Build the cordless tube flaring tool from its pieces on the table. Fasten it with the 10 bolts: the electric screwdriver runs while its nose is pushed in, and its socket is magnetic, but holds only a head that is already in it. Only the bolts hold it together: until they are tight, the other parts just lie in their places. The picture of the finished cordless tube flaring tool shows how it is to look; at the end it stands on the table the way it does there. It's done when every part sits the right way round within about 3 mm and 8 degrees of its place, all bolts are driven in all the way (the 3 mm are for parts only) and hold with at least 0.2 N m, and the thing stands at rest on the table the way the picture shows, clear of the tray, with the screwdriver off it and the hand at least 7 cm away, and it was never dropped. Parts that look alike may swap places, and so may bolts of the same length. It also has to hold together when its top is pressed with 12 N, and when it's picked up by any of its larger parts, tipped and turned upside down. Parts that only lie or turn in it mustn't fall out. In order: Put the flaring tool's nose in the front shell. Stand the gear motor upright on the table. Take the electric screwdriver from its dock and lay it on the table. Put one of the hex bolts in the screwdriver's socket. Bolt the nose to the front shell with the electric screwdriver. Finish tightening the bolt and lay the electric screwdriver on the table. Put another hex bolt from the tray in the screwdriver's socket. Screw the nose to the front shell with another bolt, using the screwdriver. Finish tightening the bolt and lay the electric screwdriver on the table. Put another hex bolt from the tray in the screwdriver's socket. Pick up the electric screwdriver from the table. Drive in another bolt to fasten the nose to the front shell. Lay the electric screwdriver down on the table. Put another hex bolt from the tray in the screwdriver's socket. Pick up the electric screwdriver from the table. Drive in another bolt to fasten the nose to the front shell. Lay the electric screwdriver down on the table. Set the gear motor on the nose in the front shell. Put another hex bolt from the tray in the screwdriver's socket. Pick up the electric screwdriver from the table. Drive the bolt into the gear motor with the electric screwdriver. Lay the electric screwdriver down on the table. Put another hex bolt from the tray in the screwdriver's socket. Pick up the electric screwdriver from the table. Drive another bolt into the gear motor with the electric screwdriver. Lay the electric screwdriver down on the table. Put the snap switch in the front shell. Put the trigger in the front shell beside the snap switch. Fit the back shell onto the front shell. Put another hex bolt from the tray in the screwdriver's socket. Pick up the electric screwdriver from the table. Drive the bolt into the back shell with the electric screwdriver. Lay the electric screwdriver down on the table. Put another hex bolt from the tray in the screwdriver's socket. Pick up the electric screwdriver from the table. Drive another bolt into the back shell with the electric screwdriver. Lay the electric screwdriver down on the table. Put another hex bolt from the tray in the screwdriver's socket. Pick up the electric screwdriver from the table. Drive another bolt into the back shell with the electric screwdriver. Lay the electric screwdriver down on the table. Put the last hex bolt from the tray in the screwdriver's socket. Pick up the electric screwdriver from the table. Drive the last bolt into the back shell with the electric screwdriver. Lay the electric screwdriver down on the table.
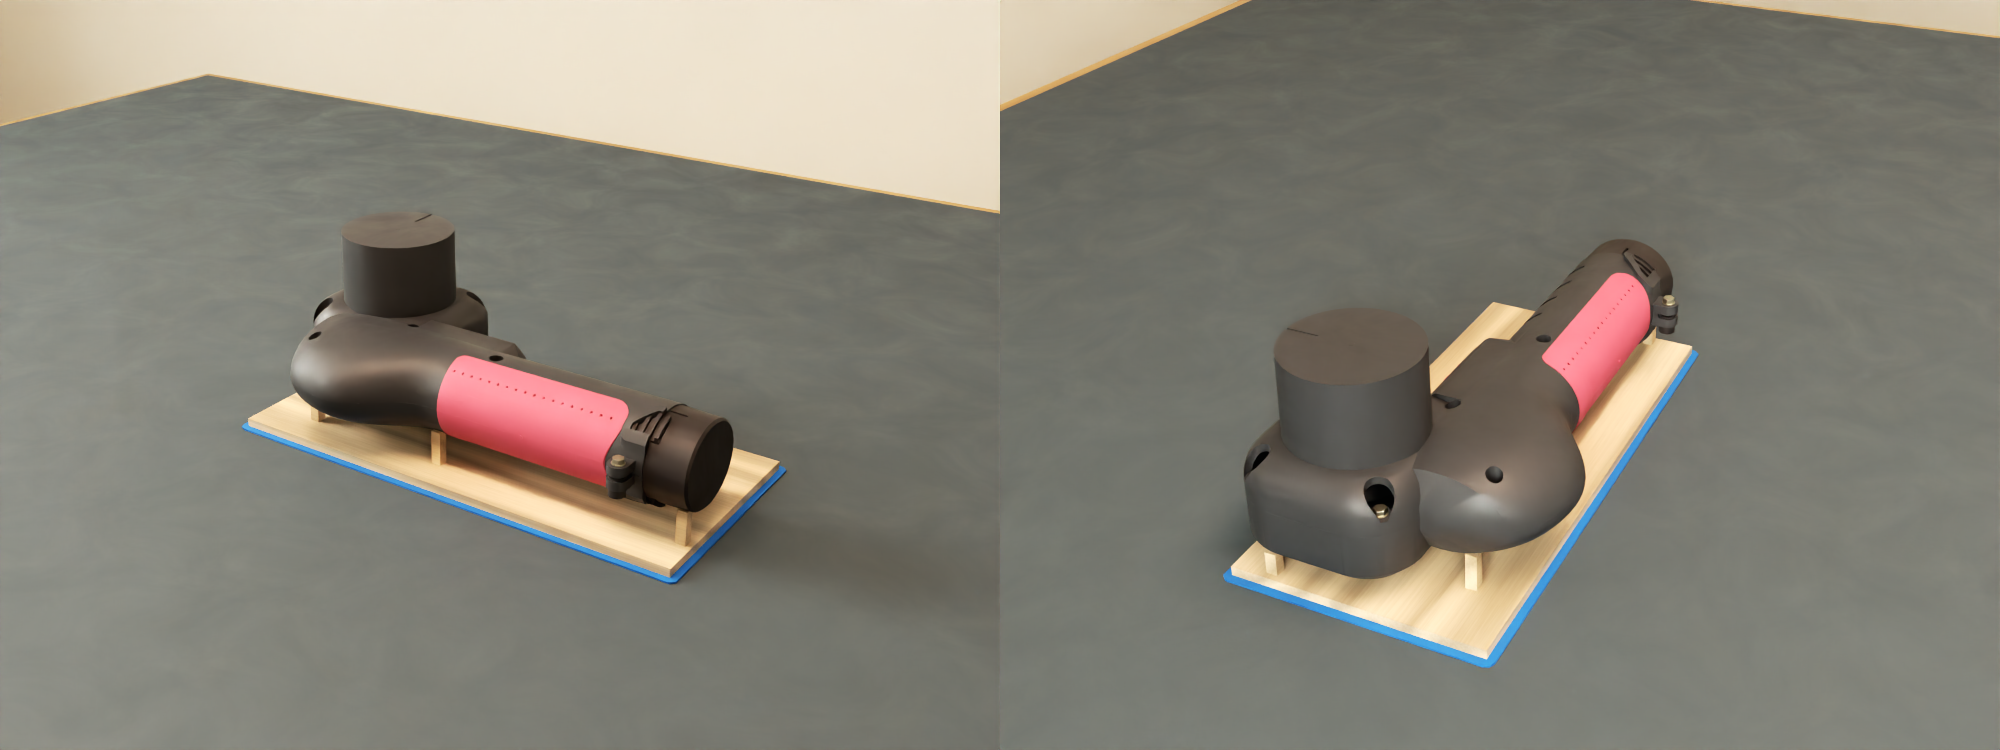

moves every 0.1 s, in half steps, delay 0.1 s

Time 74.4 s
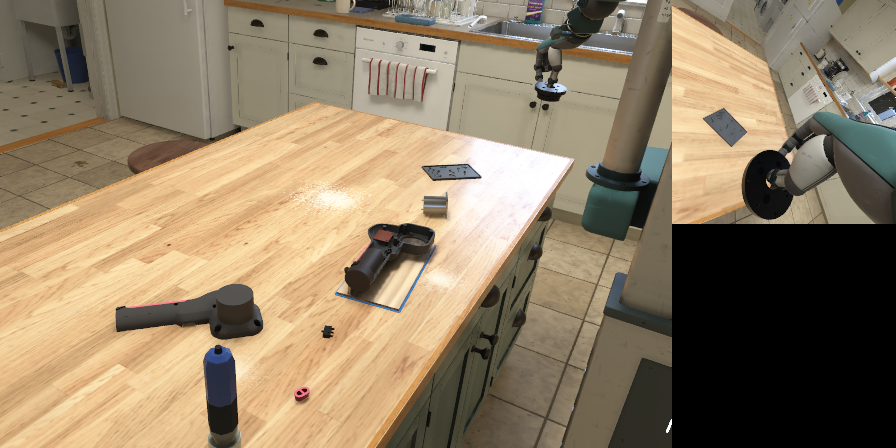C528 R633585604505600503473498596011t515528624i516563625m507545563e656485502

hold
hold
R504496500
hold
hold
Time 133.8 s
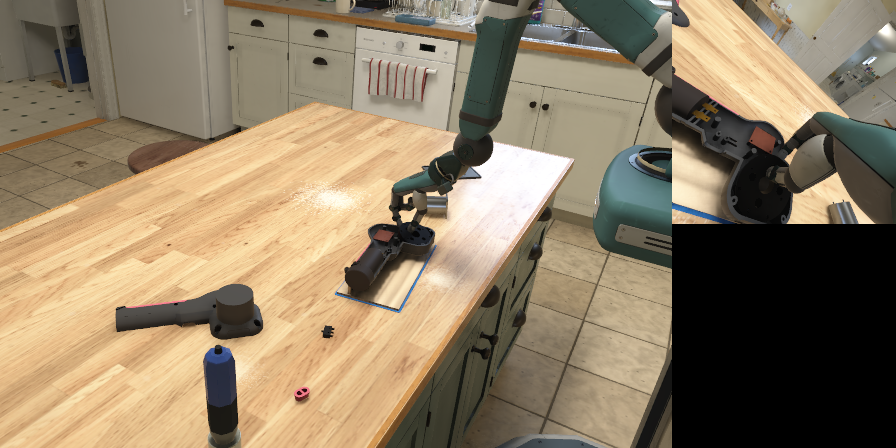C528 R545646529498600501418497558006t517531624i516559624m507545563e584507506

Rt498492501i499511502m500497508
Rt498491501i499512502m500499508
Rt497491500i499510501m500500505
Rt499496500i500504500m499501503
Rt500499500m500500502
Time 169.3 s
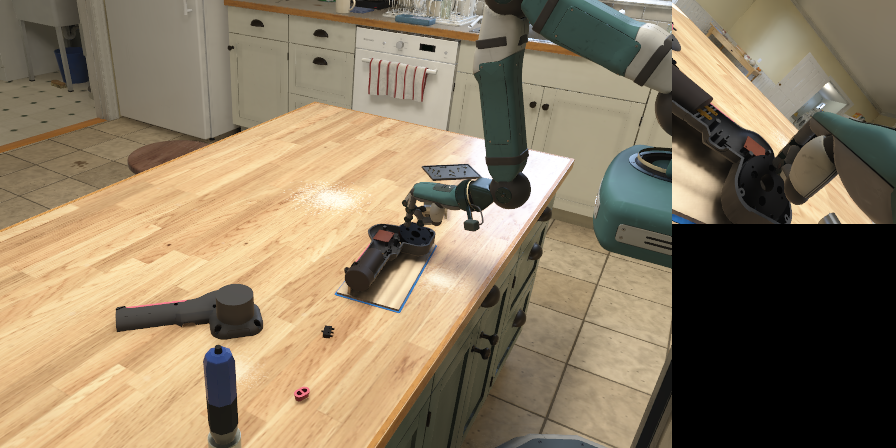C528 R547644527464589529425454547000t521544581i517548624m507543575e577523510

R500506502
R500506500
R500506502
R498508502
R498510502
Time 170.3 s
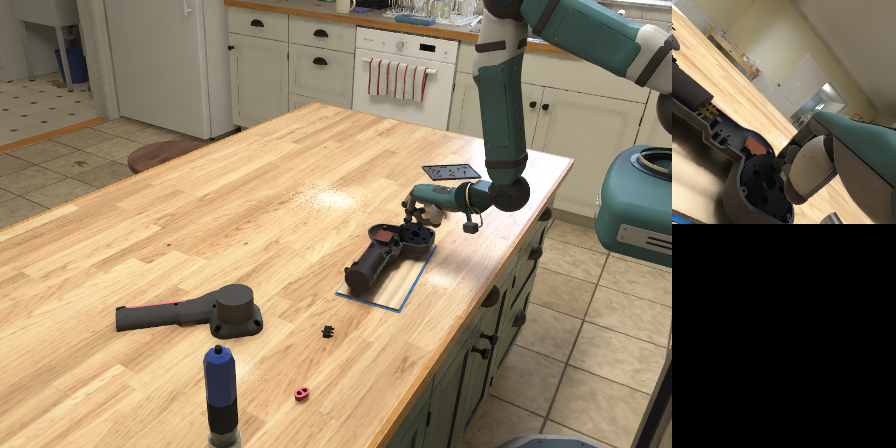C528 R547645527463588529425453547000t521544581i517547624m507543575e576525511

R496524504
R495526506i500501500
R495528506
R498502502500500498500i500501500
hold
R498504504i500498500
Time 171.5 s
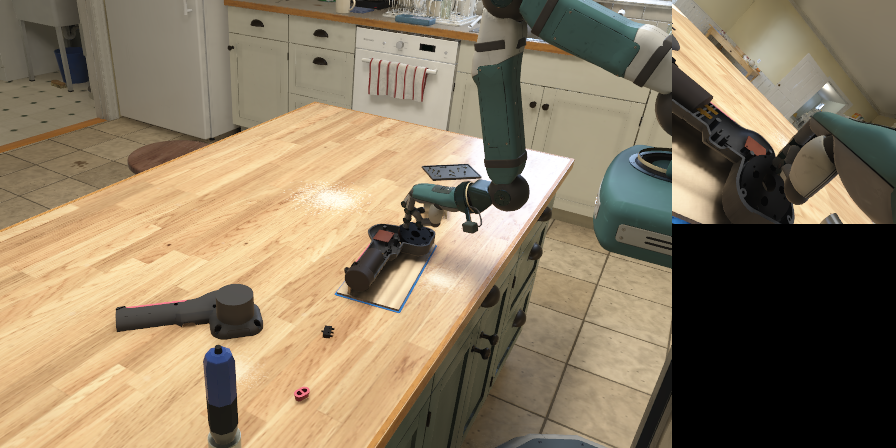C528 R547645527463588529425453547000t521544581i517548624m507543575e576525511

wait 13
Ri500499499
hold
Ri500498499
Ri500499500
Ri500498499
Ri501496499
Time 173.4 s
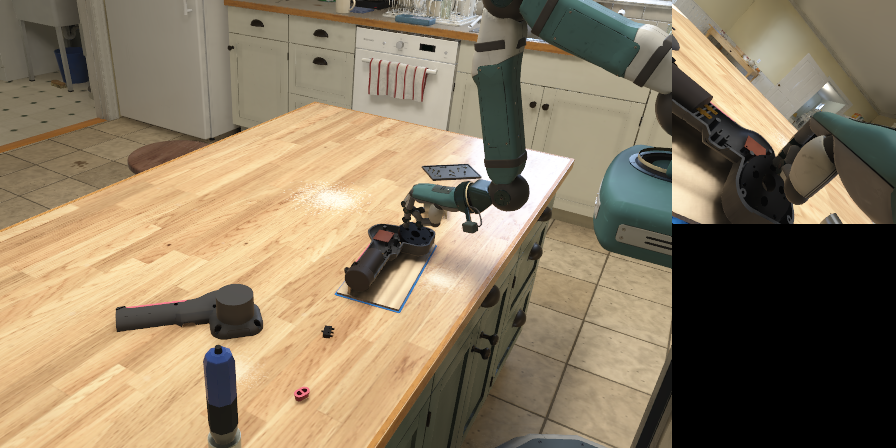C528 R547645527463588529425453547000t521544581i517548624m507543575e576525511

hold
hold
Ri500497498
hold
Ri500499499
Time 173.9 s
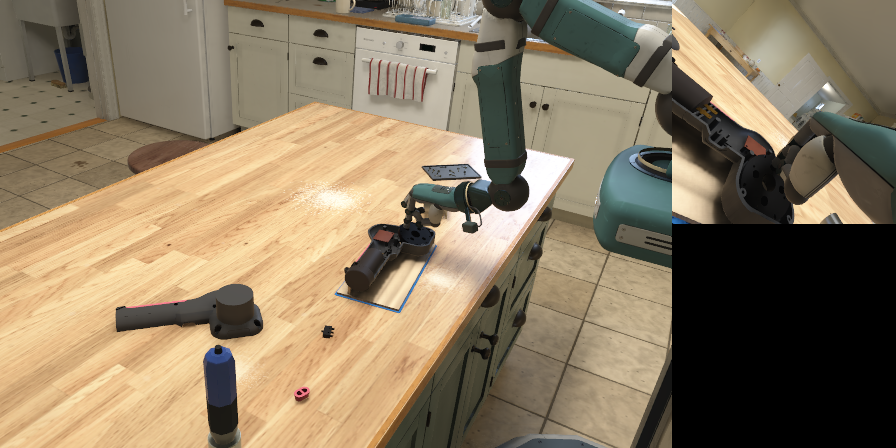C528 R547645527463588529425453547000t521544581i518546624m507543575e576525511

Ri500498499
Ri500499500
Ri500498500
Ri500497499
Ri501496498
R502500500498500498500i500498499
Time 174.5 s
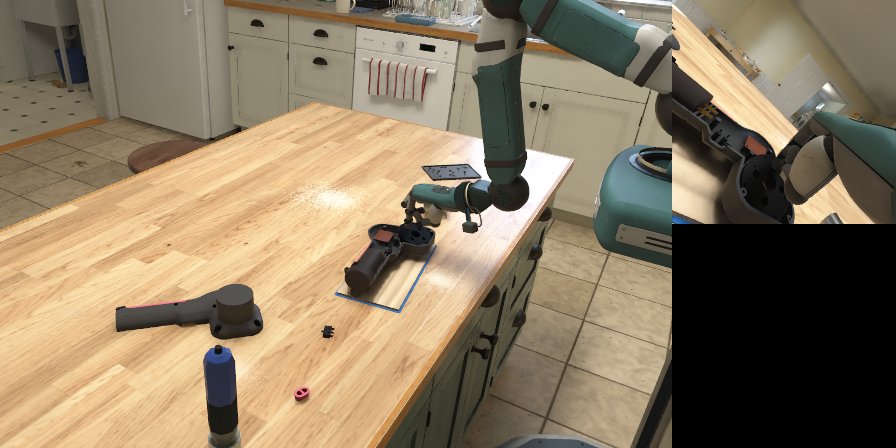C528 R547645527463588529425453547000t521544581i518543623m507543575e576525511

R504488498497500492500i500498499
R506476497495500490500i500501500
R504474496495500490500i499503502
R502482496495500491500i499504502
Ri499503502
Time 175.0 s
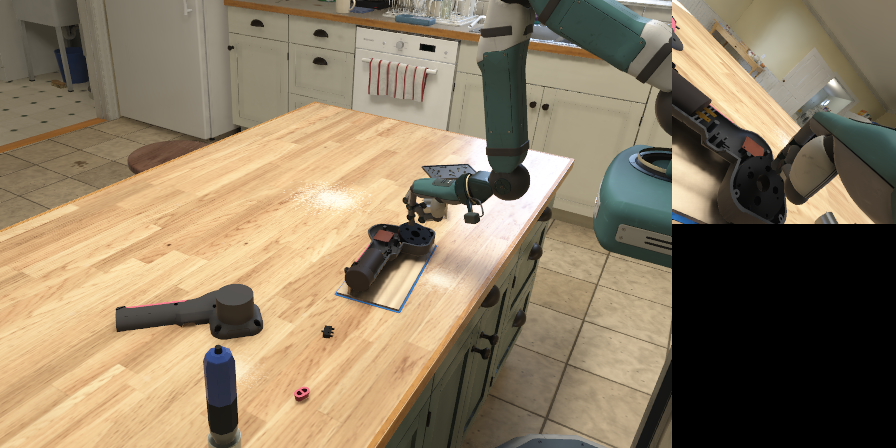C528 R548641526469592525422460548000t521544581i518543623m507543575e580516508

Ri499504501
R500500500
Ri500502501
hold
hold
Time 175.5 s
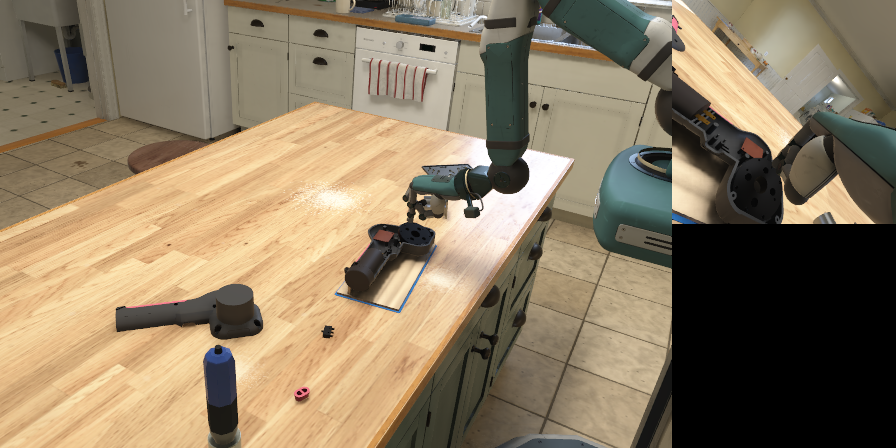C528 R548641526470592525421462549000t521544580i518546624m507543575e580515508

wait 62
R500500500500500502500
R496504500503500506500
R494510499509500513500
R492516501509500513500
R494516501505500509500
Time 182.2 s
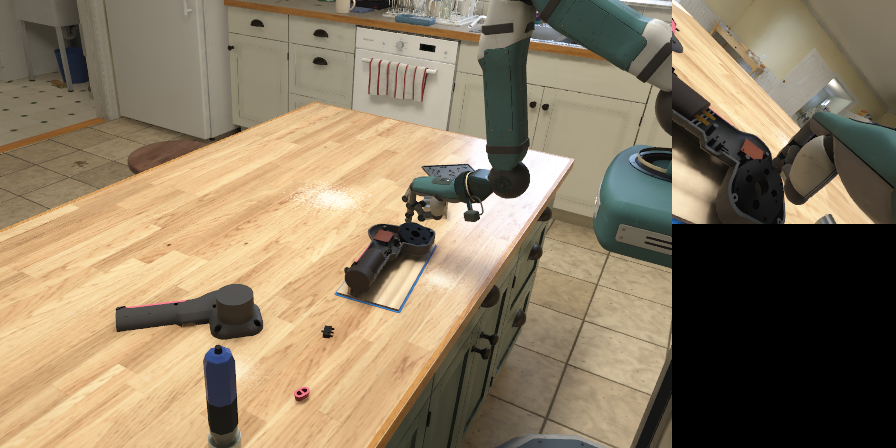C528 R547641526466590527423457547000t521544580i518547624m507543575e578519509

R496510502
R498504500502500502500
hold
R500500500
hold
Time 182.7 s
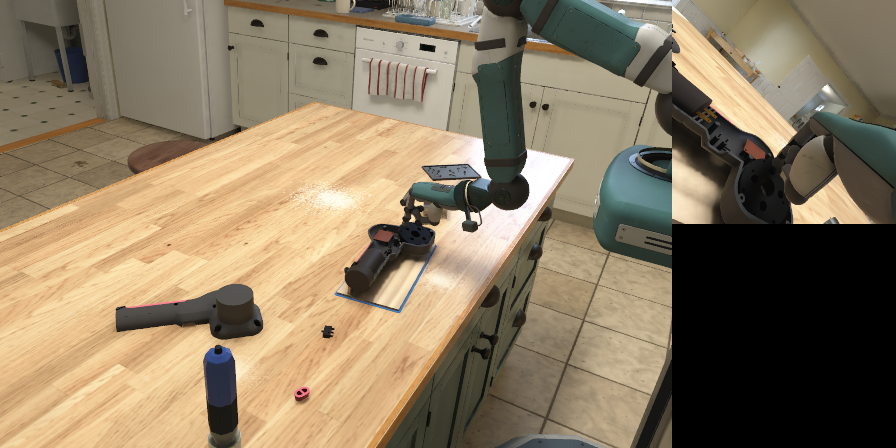C528 R546644527462588529425452546000t521544580i518547624m507543575e576524510

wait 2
R500502502
R498502502
R498504502
R498506502
hold
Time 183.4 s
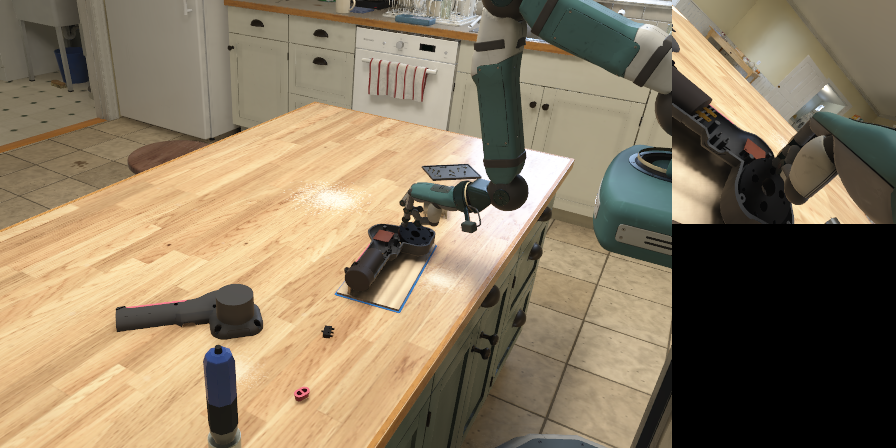C528 R546645527462588529425452546000t521544580i518547624m507543575e576525510

R500504502
R498506502
R498508502i499501500
R498510504
R496512504i499502501
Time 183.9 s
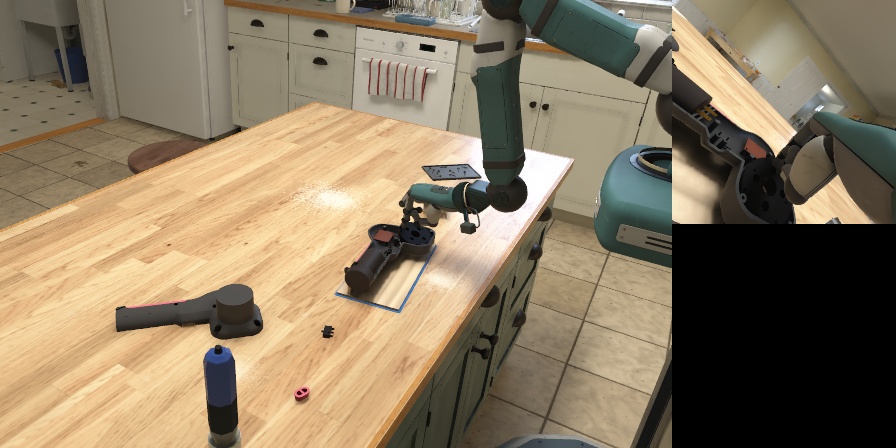C528 R545645527462588530425452546000t521544580i517546624m507543575e576525510

hold
R498516504
R496518504i499503501
R495520506
R495522506
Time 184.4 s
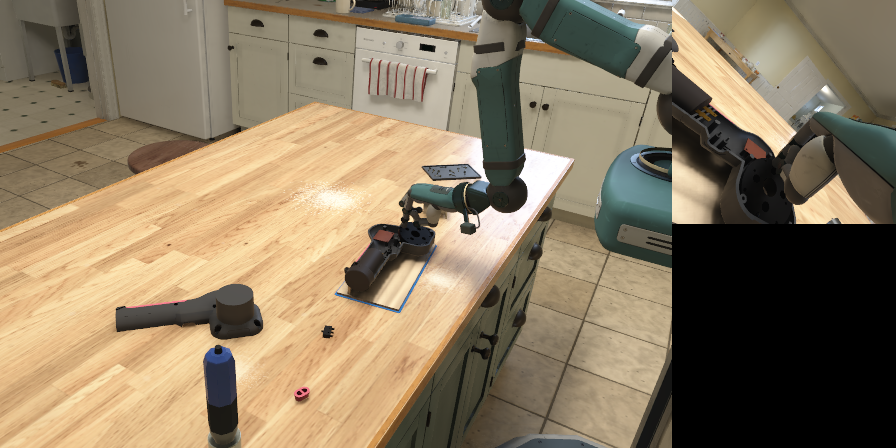C528 R545645527461587530426451546000t521544580i517546624m507543575e576526510

R495524508i499504501
hold
R493526509i499504501
Ri499504501
Ri499504501
R493526509498500496500
hold
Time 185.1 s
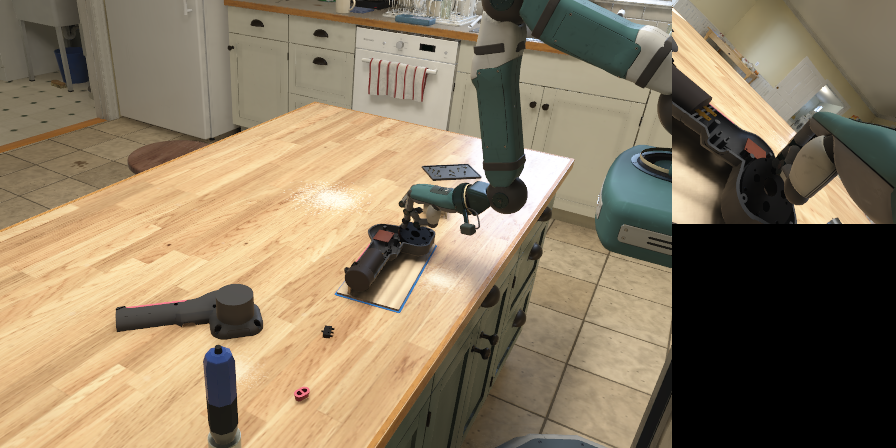C528 R545645527461587530426451546000t521544580i518545624m507543575e576526511

R495526508
hold
Ri499505502
hold
Ri499506502
R493526509i499507502
Ri498508502
hold
hold
hold
Ri498509502
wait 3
Ri498510503
hold
hold
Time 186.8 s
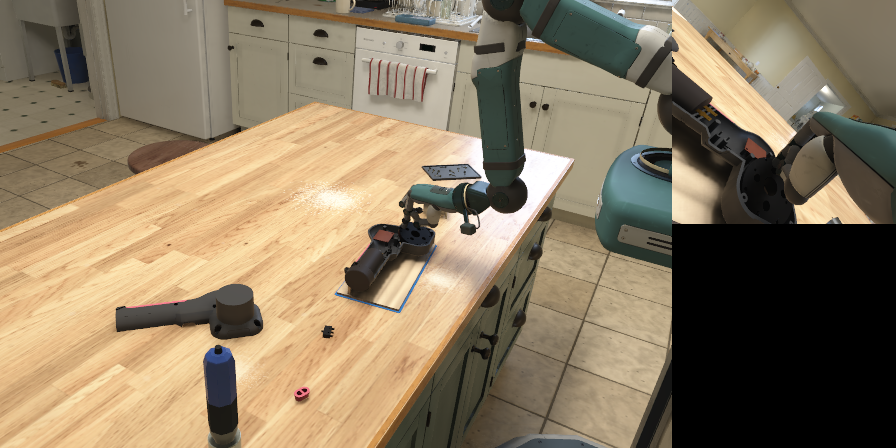C528 R545645527461587530426451546000t521544580i517546624m507543575e576526510

Ri498510502
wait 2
Ri498511502
Ri498510502
hold
Ri498510502
Ri498511502
hold
Ri498512502
hold
Ri498513503
Ri498514503
hold
Ri498515503
Ri497515503
Ri497516503
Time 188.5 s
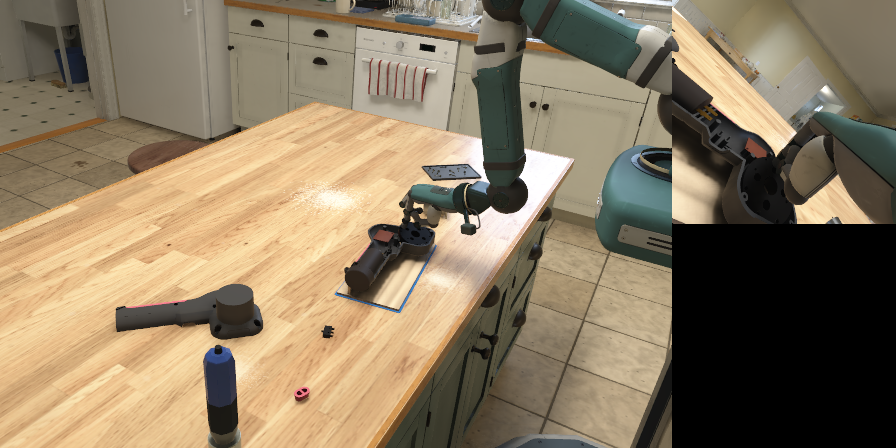C528 R546645527462587530426452546000t521544580i517548624m507543575e576526511

hold
Ri497516503
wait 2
Ri497517503
hold
R489524513
hold
R487524513
R487522515
Ri497517503
Ri497517503
hold
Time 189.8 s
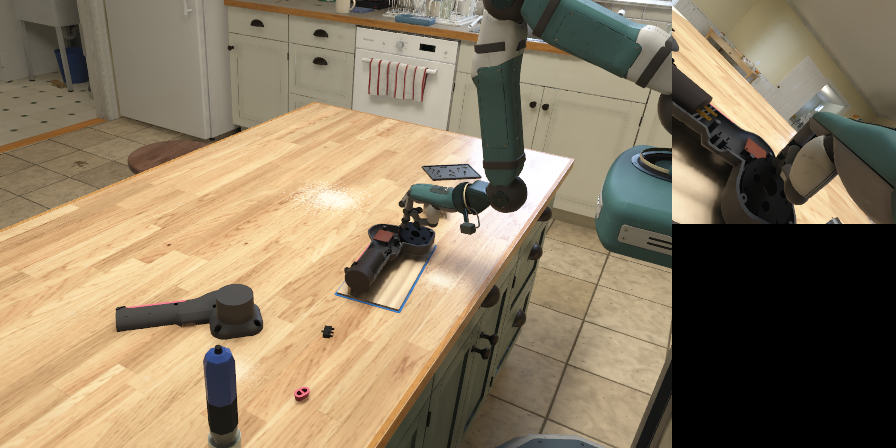C528 R545645527462588530425452546000t521544580i517546624m507543575e576525510

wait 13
R487522513
R487522515
R485522515
R485522515i497517503
hold
R485522515i497517504
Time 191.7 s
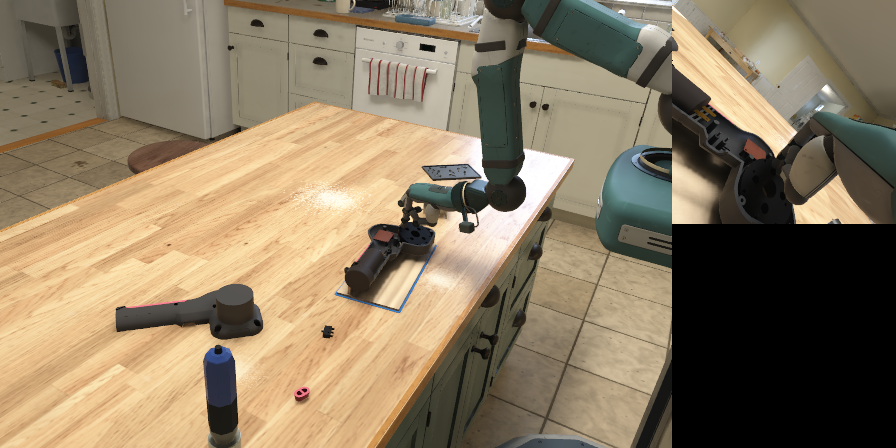C528 R545645528462588529425452546000t521544580i518544623m507543575e576525510

Ri497517504
Ri497520504
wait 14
R485522515
hold
R485522515
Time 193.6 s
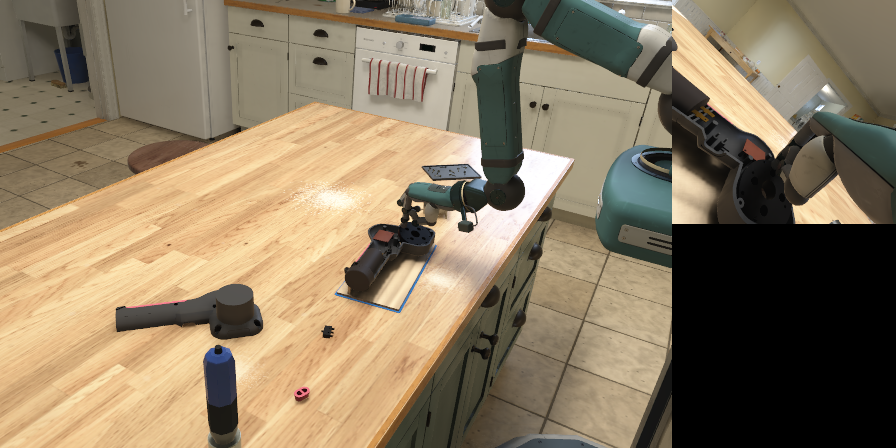C528 R544645528462588529425452546000t521543580i518542623m507543575e576525510

hold
R487522515
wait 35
R487520513
R489514509
R491506505
R496496500
R496484498i497518504
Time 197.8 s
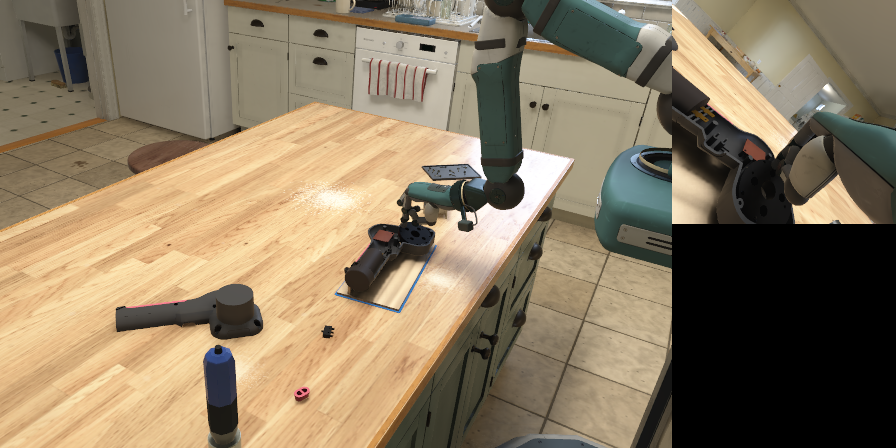C528 R544644528463588529425453546000t521544580i517552626m507543575e576524510

R503474494i500499500
R504472496500500500500i501492498
R500478500i501492498
R500486500i501494498
R500492500
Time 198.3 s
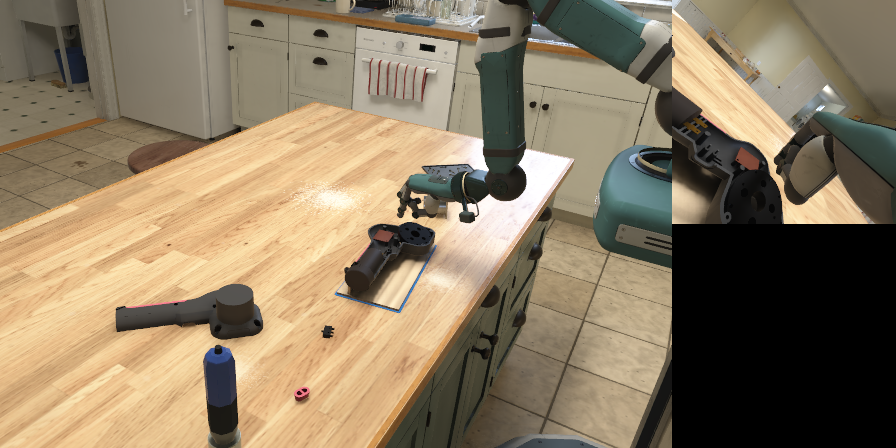C528 R544639527462588529425453546000t521544580i517551625m507543575e578518508

hold
Ri500499500
Ri500500501
Ri500499500
Ri500499500
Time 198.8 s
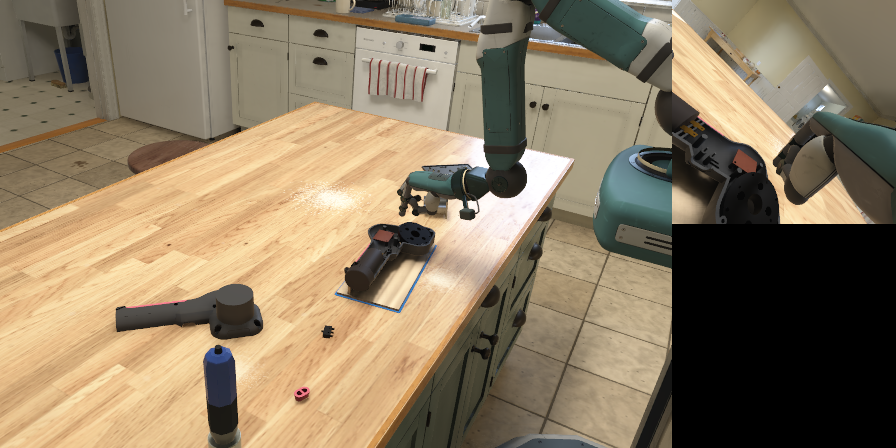C528 R544638527462588529425453546000t521544580i517548625m507543575e579517508

hold
Ri500501500
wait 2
Ri500502501
Ri500502501
hold
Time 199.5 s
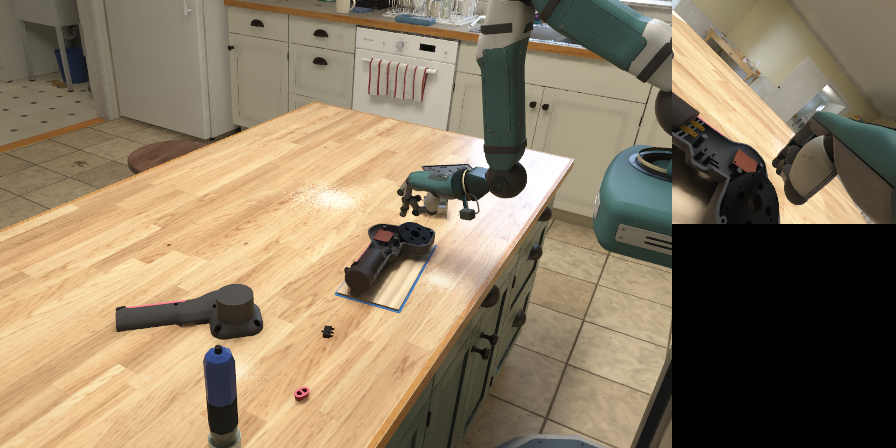C528 R544638527462588529425453546000t521544580i518546624m507543575e579517508

hold
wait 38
R504500500500500496500
R510502503503498490500
R518504506504496482500
R521504508504494474500
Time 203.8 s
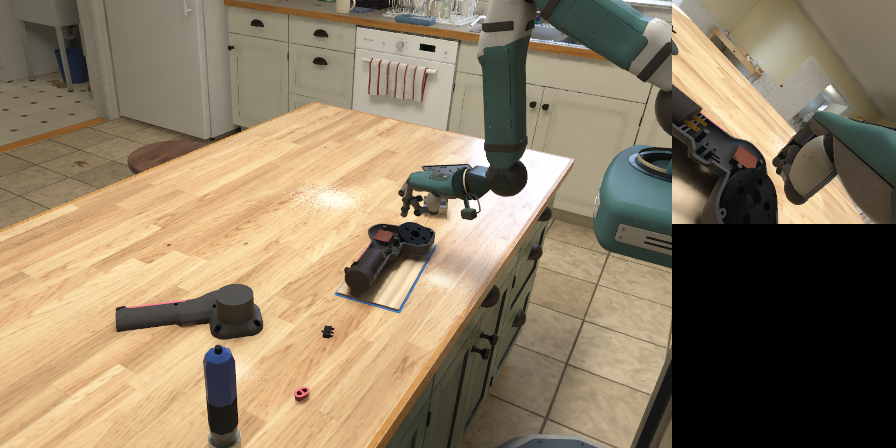C528 R546639528466589530422456545000t521544580i518548625m507543575e579516508

R525504510503492468500
R525506510503492466500
R525508510501490468500
R525512510501490470500
R519514508500492476500
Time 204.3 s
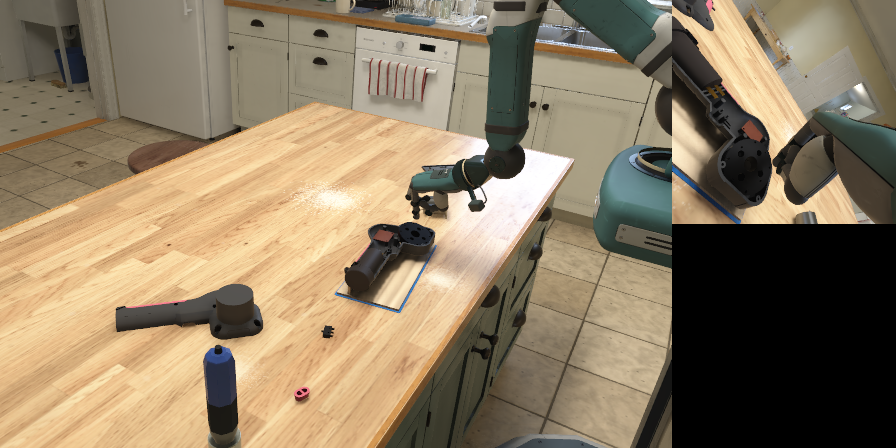C528 R553641530489595530410478537000t521544580i518548625m507543575e585509507

R512516505
R504514502
R502510500
hold
hold
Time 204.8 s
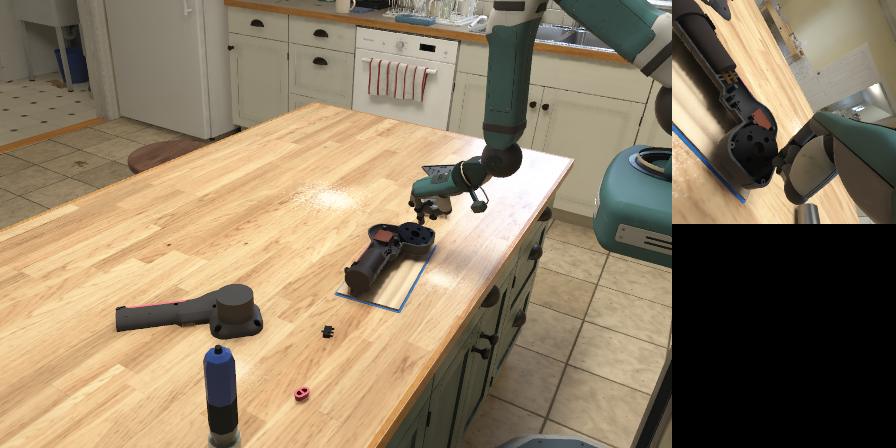C528 R555644531496595530407485535000t521544580i518548625m507543575e585509509

R500500500
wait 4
R500502500
R498502500
R498504502
R500504502
R502506502
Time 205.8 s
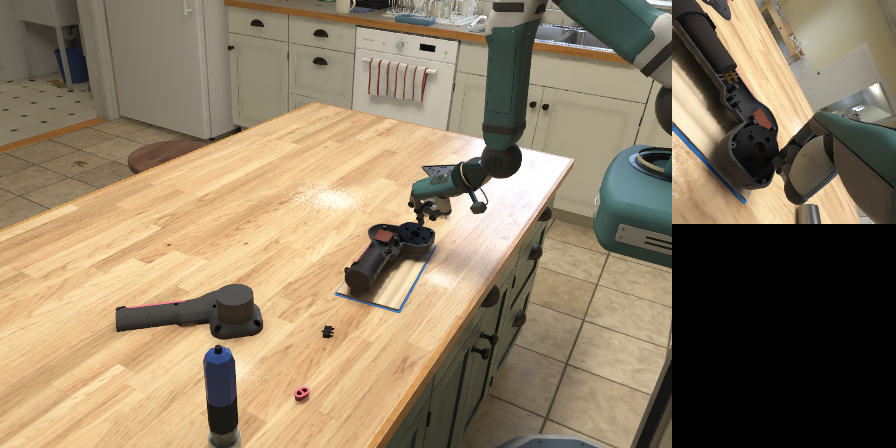C528 R555645531496595530408485535000t521544580i518548625m507543575e585510509

R502506500
R502506500
R502508502i499500500
R502510502500500498500
R504510502
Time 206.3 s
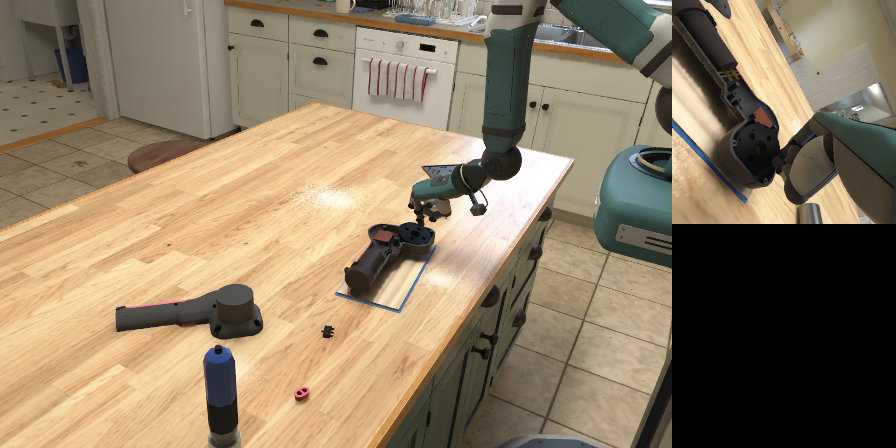C528 R555646531496595530408485535000t521544580i517548624m507543575e584511510

R504506502
R504506502500502500500i500501500
R504508502
R504510504
R504510502
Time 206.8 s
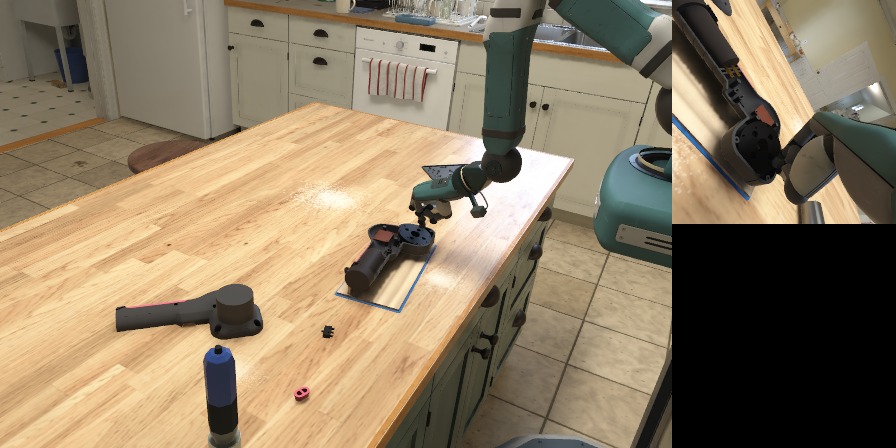C528 R556647532496595530408485536000t521544580i518546624m507543575e584512510

R504512502
R504514504
R504514504498502498500
R506516505
R506520505
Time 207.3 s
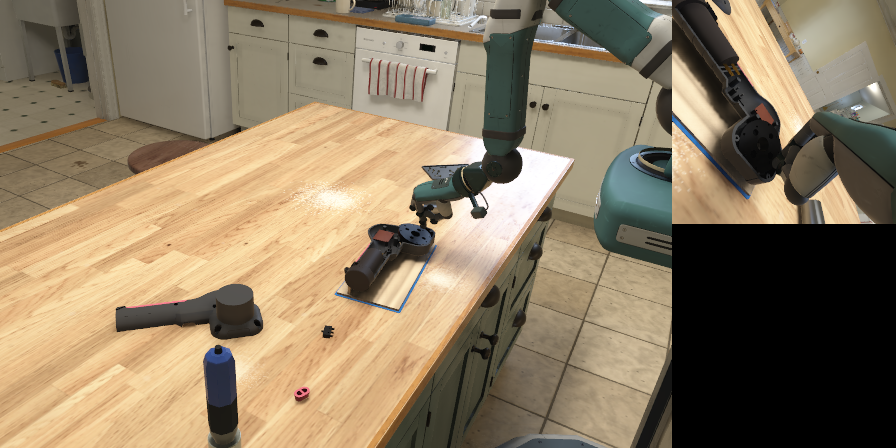C528 R556647532496595530408485536000t521544580i518545624m507543575e584512511

R506520505i499504501
R506520505
hold
R502504502i499503501
Ri499503501
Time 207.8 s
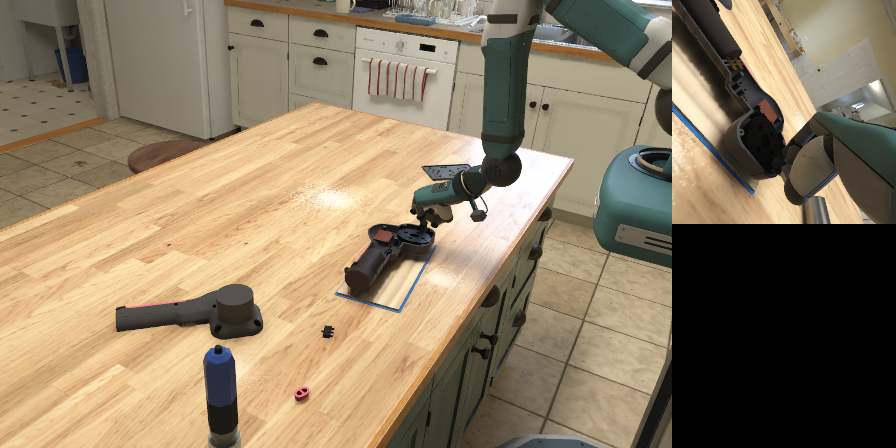C528 R557649532497595530408486537000t521544580i518545624m507543575e584514512

hold
R500504502500500500500i499503501
hold
Ri499504501
Ri499505501
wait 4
Ri499506502
hold
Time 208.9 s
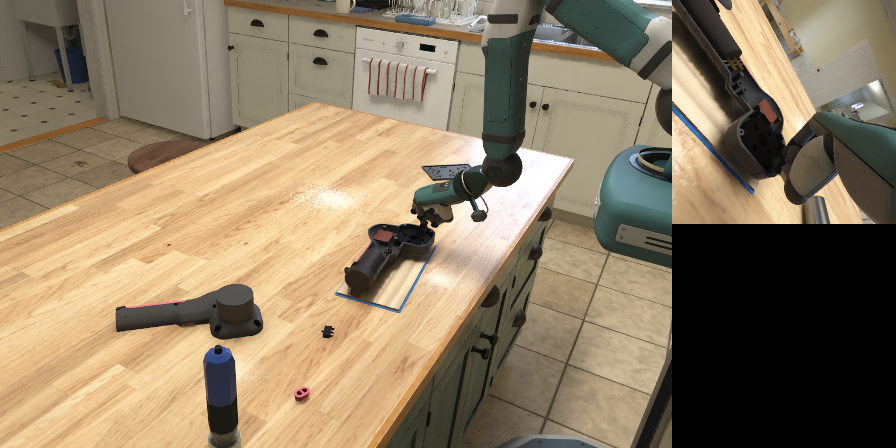C528 R557649532497595530408485537000t521544580i518546624m507543575e584514512

hold
Ri499507502
hold
hold
Ri499507502
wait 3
Ri499508502
hold
hold
Ri498509502
hold
hold
Ri498510502
hold
hold
Ri498510502
Ri498511502
hold
hold
Ri498511502
hold
hold
Ri498511502
Ri498511502
hold
R498502504i498511502
R498492504i498512502
R498480504i498509502
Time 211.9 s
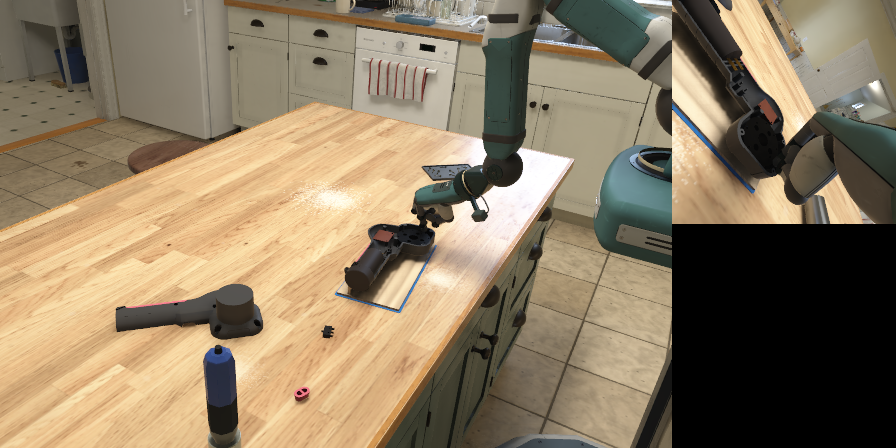C528 R557649532497595530408486537000t521544580i517550625m507543575e584514512

R498470502494506503500
R502468500488514505500i500501500
R502478498481520508500i501495499
R502486496477524510500i501494498
R502492496475526510500
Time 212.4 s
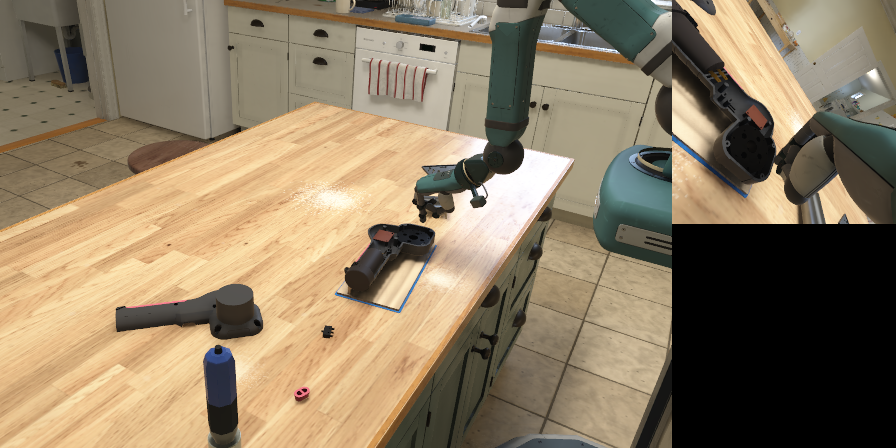C528 R557643532495598521413486548000t521544580i517550625m507543575e588507509

R505494494475526510500
R505494494477528510500i500499500
R504494496477528510500i500498500
R504494496477528508500i500499500
R505494494477526508500i500501500
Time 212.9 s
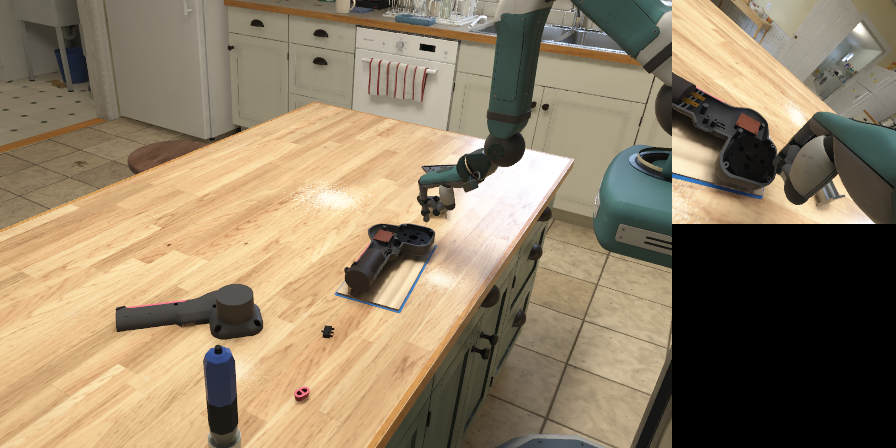C528 R558642530489599501429491570000t521544580i517547624m507543575e590504509

R505496494481524506500i500501500
R502498496486518505500
R502498498490514503500
R502498498492510503500i500502501
hold
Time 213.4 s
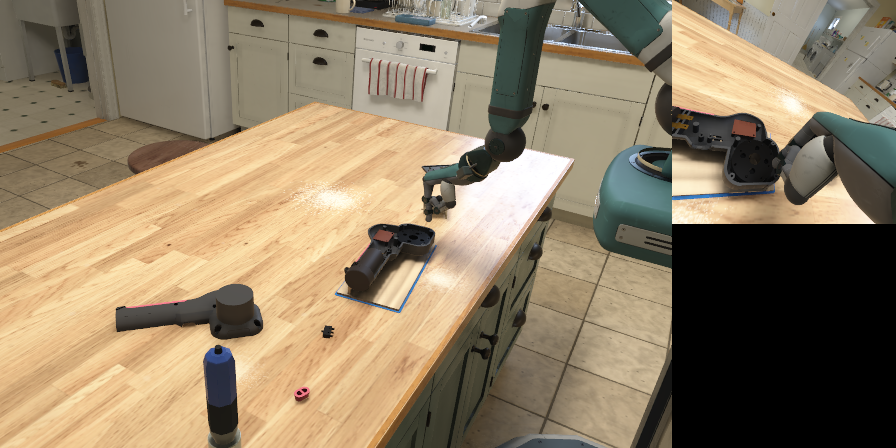C528 R558641528483598489442499582000t521544580i518546624m507543575e591502508

hold
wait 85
Ri499501500
Rt500500508i499509503
Rt498492529i497528504
Rt496468543i497543503
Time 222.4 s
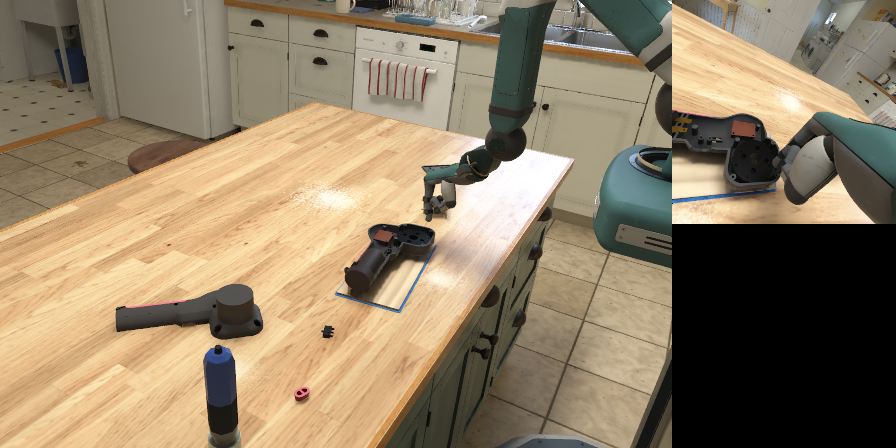C528 R558641528483598489444500583000t521544582i517548625m507543575e591502508

Rt495449534i499549497
Rt496454515i500536495
Rt498471500
Rt499487497
hold
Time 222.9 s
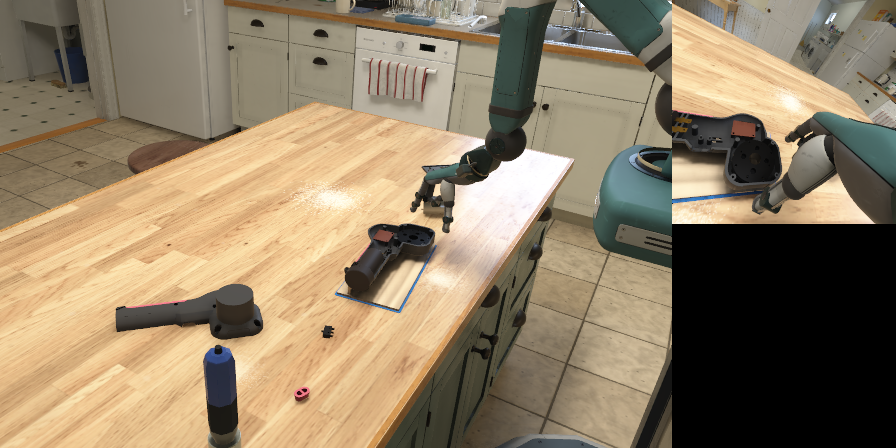C528 R558641528483598489444500583064t515493624i515603625m507543575e591502508

hold
hold
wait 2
R500496500
R500478502
R503462508500506502500t500511502i500495502
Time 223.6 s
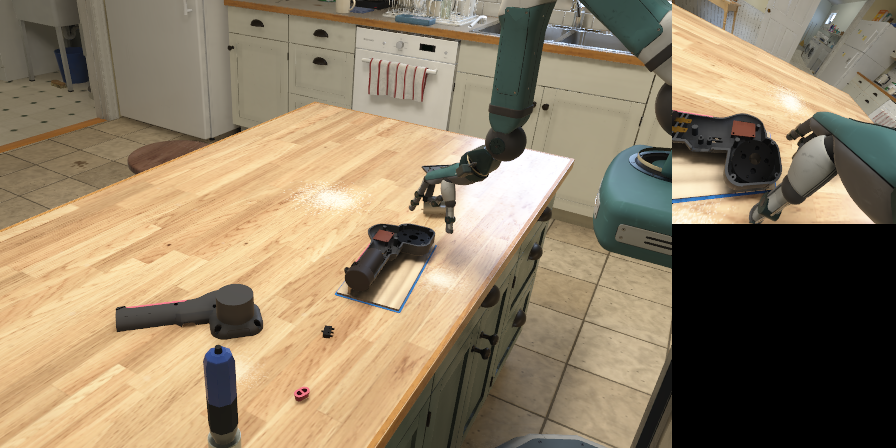C528 R558640528483598489444500583072t515487623i515605624m507543575e592501507

R513462531497520510500t500518502i500488502
R525472558494536518500
R535486577494544522500t500505500i500489500
R542496586494546522500t500503500i500498500
R546502586494546522500i500497500
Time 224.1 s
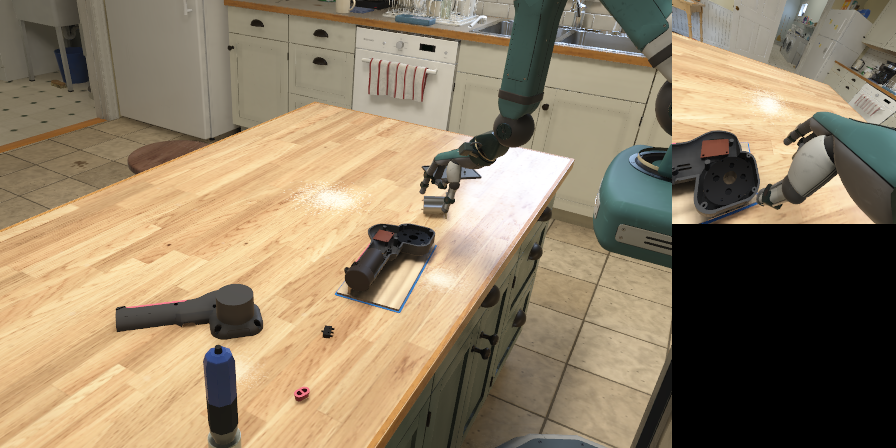C528 R563633540468594491467497594048t515503625i515591626m507543575e601498512

R548504587496546524500t500504500i500499500
R550502587498544524500t501512500i501490500m500500498
R551504585498542524500t501521499i501481500m500500497
R545518582498538522500t501524497i501476498m500500497
R537536576498534520500t499490500i499507500m499500501
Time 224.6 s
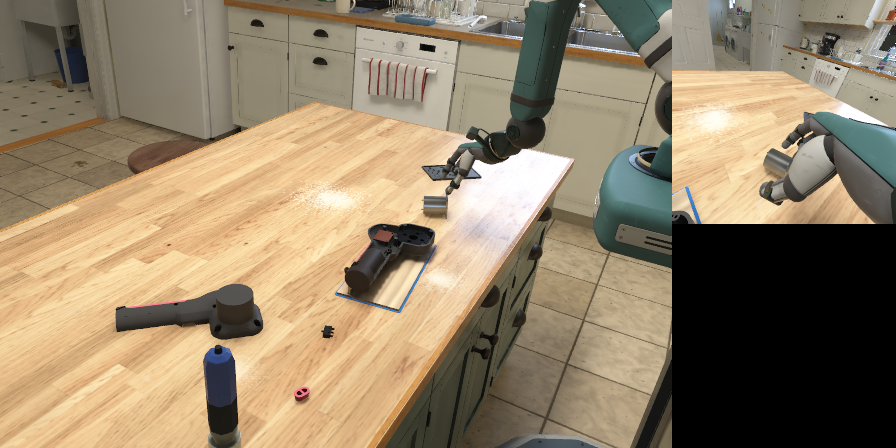C528 R574633562448585505506498600026t516519624i516577626m507543572e608504524

R525550552501522514500t499482501i499515500
R516554526501510506500i499517500m500500502
R507546509502504502500
R504532502
R502518500
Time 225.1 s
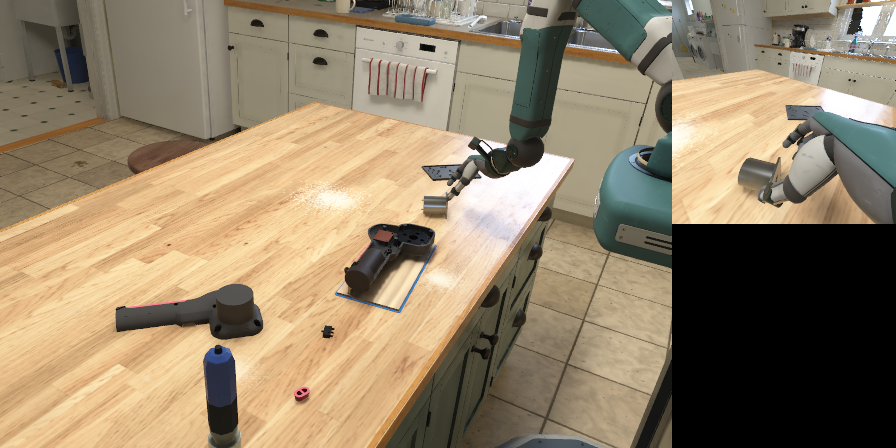C528 R578644571442580512519500598044t515506625i515588626m506543574e607516532

hold
hold
hold
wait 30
R492504501500498500500
R482508502500496498500
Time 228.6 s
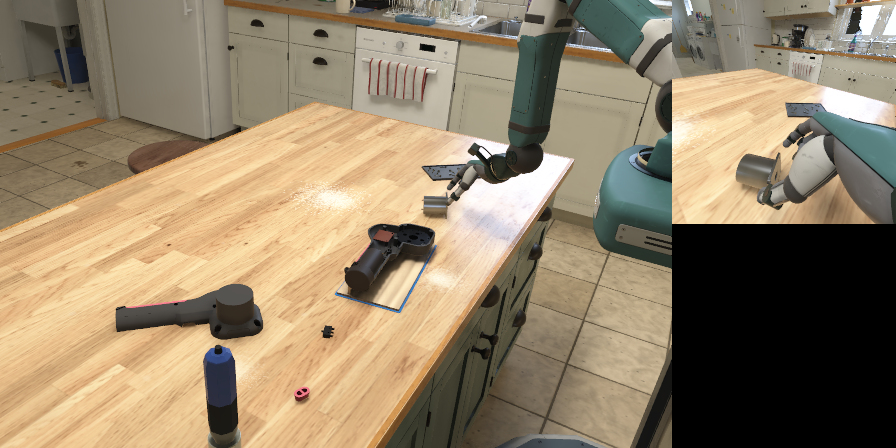C528 R578646571442580512519499598046t515505625i515588626m506543574e607518534

R468516503500492498500
R453524504500490498500
R456530502500492500500
R470532501500494500500
R484528499
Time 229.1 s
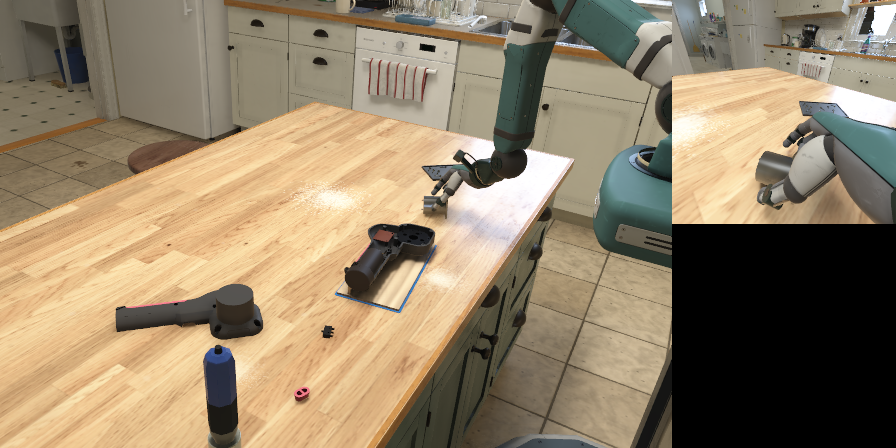C528 R569651572442581509513498599046t515505625i515588625m506543573e602523533

R486530497t500499500
R484532495t500503500i500496500
hold
Ri500496500
Rt500502500i500495500
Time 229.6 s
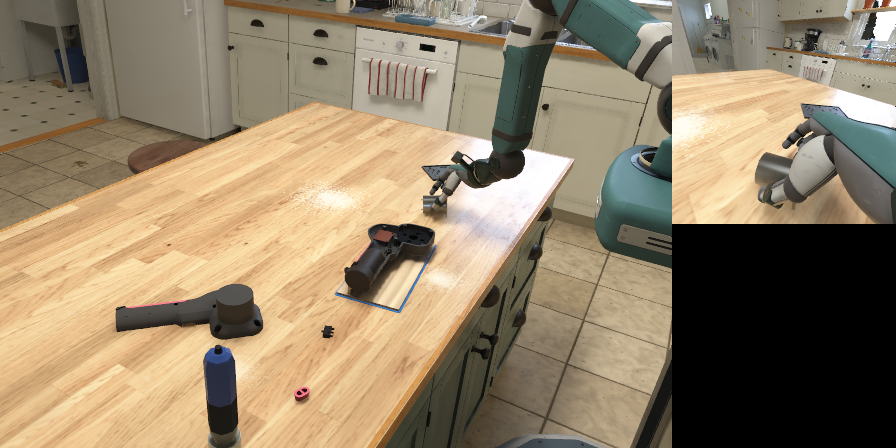C528 R569651574443582509511496599042t515507625i515585625m506543570e602524534

Rt500502500
Rt500502500i500495500
Rt500503500i500495500
Ri500495500
Rt500503500i500495500
